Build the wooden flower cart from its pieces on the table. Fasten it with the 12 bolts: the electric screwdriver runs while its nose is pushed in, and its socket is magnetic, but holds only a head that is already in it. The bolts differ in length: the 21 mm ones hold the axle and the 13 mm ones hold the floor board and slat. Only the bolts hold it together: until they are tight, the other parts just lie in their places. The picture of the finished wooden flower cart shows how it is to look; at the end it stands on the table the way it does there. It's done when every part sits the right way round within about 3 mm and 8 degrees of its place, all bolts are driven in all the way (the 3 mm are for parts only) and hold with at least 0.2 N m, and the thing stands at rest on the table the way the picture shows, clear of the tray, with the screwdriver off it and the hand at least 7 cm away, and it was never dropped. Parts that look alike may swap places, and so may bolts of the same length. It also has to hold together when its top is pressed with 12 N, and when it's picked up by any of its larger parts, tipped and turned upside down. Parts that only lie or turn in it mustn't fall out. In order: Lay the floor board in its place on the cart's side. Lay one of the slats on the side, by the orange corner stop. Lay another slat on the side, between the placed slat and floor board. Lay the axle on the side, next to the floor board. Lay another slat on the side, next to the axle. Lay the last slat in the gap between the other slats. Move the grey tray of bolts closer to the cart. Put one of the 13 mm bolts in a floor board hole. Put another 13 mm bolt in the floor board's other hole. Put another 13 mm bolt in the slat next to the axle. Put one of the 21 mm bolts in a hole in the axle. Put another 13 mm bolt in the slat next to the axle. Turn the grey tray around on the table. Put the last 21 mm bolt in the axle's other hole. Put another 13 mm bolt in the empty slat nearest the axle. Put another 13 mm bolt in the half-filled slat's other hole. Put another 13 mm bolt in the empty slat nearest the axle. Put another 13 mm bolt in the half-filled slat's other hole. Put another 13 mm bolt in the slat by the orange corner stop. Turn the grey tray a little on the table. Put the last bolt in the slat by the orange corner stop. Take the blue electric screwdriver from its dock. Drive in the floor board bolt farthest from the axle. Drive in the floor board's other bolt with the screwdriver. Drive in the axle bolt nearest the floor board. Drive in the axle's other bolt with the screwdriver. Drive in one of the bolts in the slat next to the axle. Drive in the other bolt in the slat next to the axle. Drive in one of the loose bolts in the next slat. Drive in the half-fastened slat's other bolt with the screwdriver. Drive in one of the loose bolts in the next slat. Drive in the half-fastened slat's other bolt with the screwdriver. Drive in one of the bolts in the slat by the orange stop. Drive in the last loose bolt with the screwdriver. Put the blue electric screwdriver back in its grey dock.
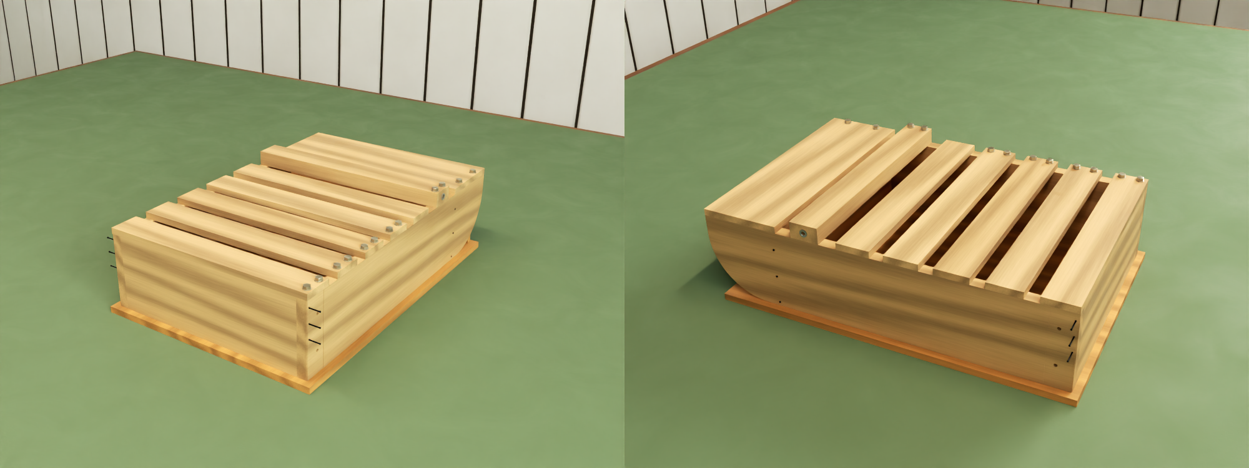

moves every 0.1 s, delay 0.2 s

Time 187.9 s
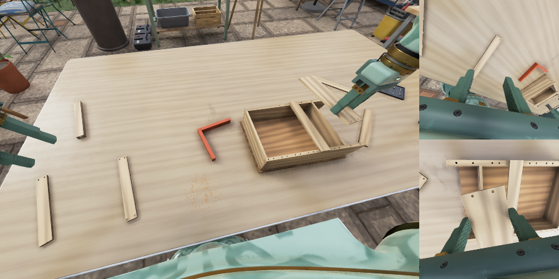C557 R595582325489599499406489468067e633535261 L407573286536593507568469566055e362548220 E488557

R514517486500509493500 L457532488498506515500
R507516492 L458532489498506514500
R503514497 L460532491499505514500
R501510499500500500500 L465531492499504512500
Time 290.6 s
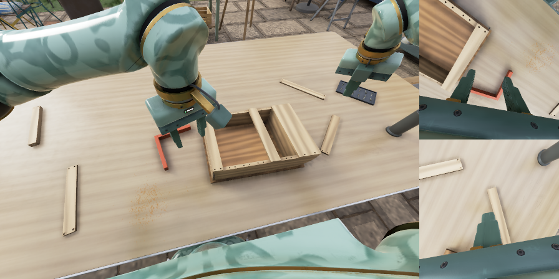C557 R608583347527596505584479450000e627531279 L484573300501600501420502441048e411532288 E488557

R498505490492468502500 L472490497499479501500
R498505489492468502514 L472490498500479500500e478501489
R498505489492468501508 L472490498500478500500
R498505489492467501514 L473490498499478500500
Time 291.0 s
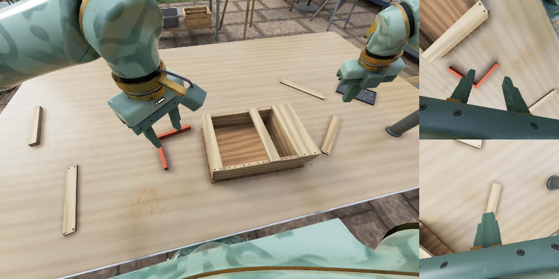C557 R607585343522597504597478497000e629532275 L472568298501600501443501418048e401531284 E488557

R498505489493467502500 L473489497499479501500
R498505489493468502527 L472491496500479501500
R498505490494468502500 L471491497500479500500
R496505490494467502503 L471491498500479500500
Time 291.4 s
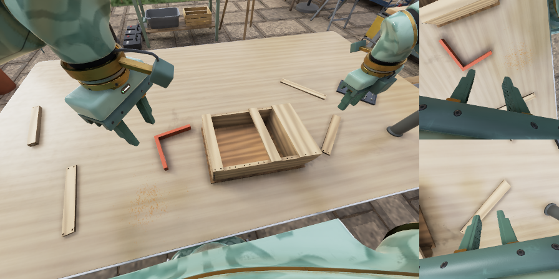C557 R606587338519598503587482546043e631533271 L460564297501600501472501404048e392530277 E488557

R497505490495467502500 L471492498499479500500
R499505491495467502500 L471493498499478501500e482502482
R499505491495467502500 L470494499500478501500
R498505490495467502500 L471494499500479500500
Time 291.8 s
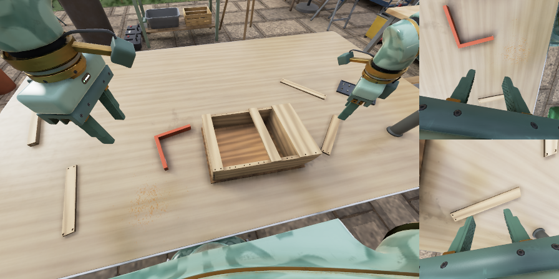C557 R605589334514599503555489583051e632534268 L447560297501600500504500400048e383530269 E488557

R497505490496467503500 L471494498500479500500e483494478
R497504490496468503500 L471495498500479501500
R498504490496467502500 L472496498500479501500
R498505490497467502500 L472496498500478500500
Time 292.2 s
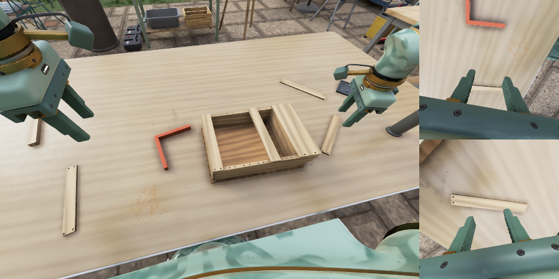C557 R604592330510600502509497600051e633535264 L434558296501600501536500407048e375529260 E488557

R498506490498467503500 L472496499500478500500
R498506489498467503500 L471497498499479501500
R498506489498467502500 L472497498499479501500
R497505490498468502500e502505492 L473496498500479500500e491494479
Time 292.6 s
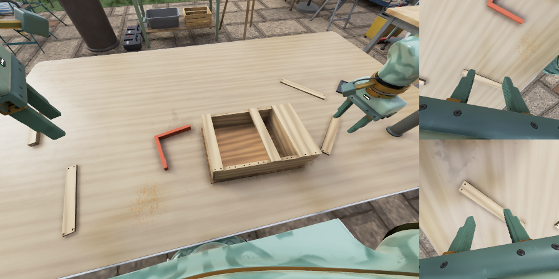C557 R603594325505600502460500592051e634536260 L422556296500600501564500423048e370529251 E488557

R497507492498473502500 L472496498500479500500
R499510494499478502500 L472496498500479500500
R499513495499485502500 L475497498500481501500
R499515496500492501500 L479498497500483501500
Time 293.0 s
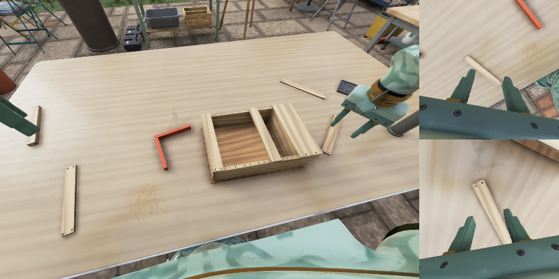C557 R601597322502600501426501567051e634536257 L409554296501600500584499446048e365527244 E488557

R500513498500496500500 L485500498500488501500
R501509499500499500500 L490500499500493500500
R500505500 L495500499500496500500
R500501500
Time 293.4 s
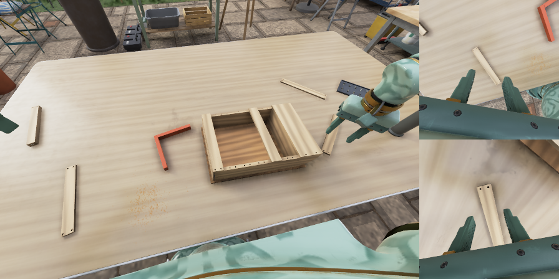C557 R601602320501600500418500557051e634537257 L401554296500600500594500466048e364527240 E488557

hold
hold
hold
hold
hold
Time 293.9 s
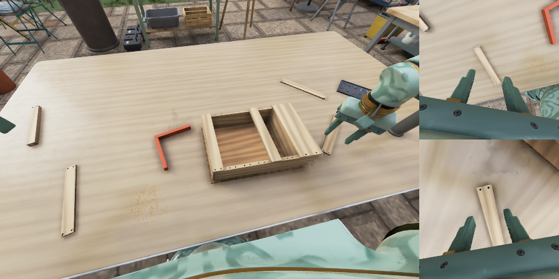C557 R601603320500600500418500558051e634537257 L400554296500600500595500468048e364527239 E488557

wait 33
R500502500
R500505500
R500510500
R500515500
R500517500
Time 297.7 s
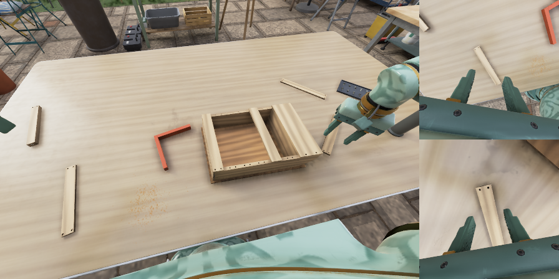C557 R601606321500600500418500558051e633537257 L400554296500600500595500468048e364527239 E488557

R500514500
R500509499
R500505499
R500502499
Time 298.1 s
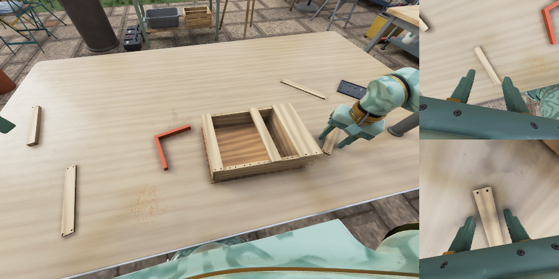C557 R601612321500600500418500558051e633537259 L400554296500600500595500468048e364527239 E488557

hold
hold
R500500500500500500460
R500500500500500500460
R500499500500500500460
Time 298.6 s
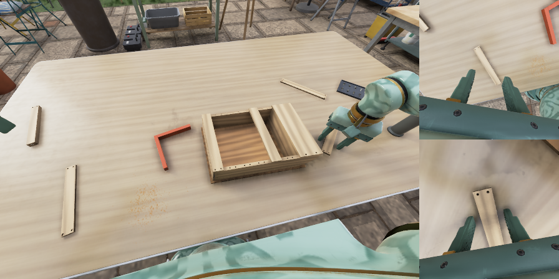C557 R601613321500600500418500558051e633537259 L400554296500600500595500468048e364527239 E488557

R500499499500500500490
R500499499500500500490
R500500500500500500490
hold
hold
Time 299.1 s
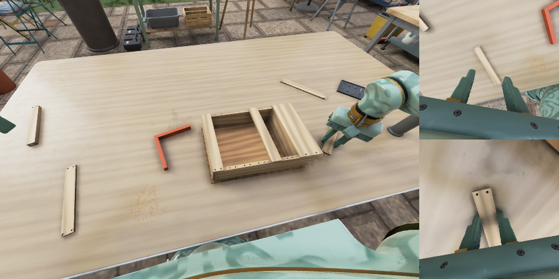C557 R601612321500600500418500558028e633537259 L400554296500600500595500468048e364527239 E488557

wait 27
R500499499
R500496499
R500492500
R499486500500499500500
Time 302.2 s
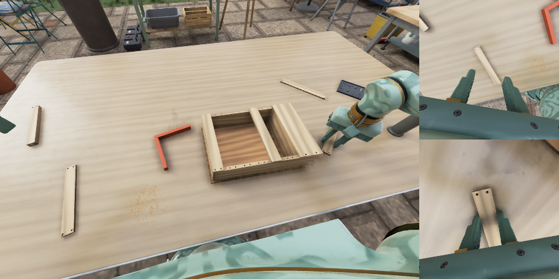C557 R601612321500600500418500558028e633537259 L400554296500600500595500468048e364527239 E488557

R497480499
R491472498500498500500
R484465497500496500500
R476461495500494500500
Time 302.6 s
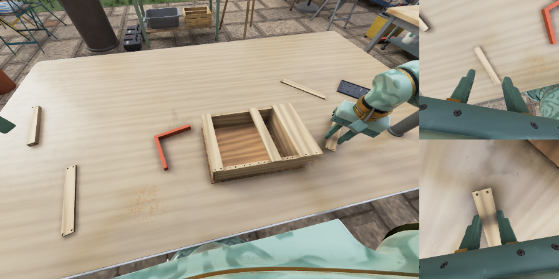C557 R599604320500600501417500556028e633536258 L400554296500600500595500468048e364527239 E488557

R471459494499492500500
R467460493499490500500
R463461493499489500500
R460464493499489500500
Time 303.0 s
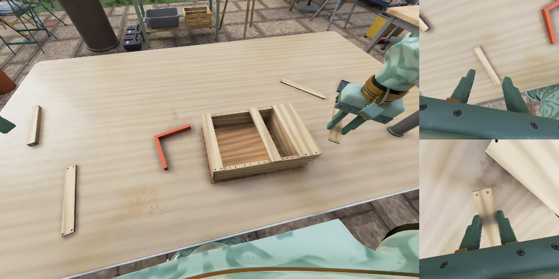C557 R588587318501600501411500546028e633535262 L400554296500600500595500468048e364527239 E488557

R457468492500488500500
R454473490500487501500e486485532
R452478487499487501500
R450485486499486500500
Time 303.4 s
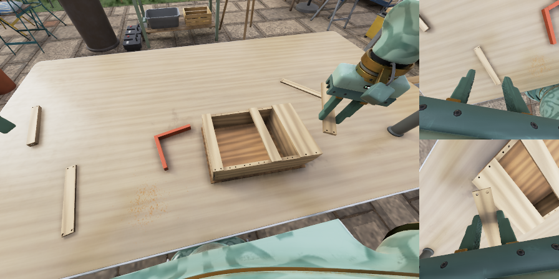C557 R570573315501600501405501530028e628530274 L400554296500600500595500468048e364527239 E488557

R448493486500485500500e473487540
R448500488500485501500
R450507489500486501500
R451515489499486501500
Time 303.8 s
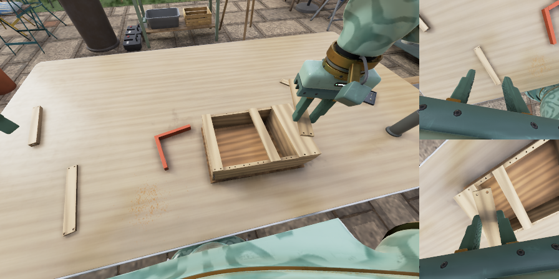C557 R549570309501600501400501509028e618526291 L401555294500600500595500469048e365528237 E488557

R452521489499487501500
R458526490500488501500
R465529490500490501500
R475528492500493501500
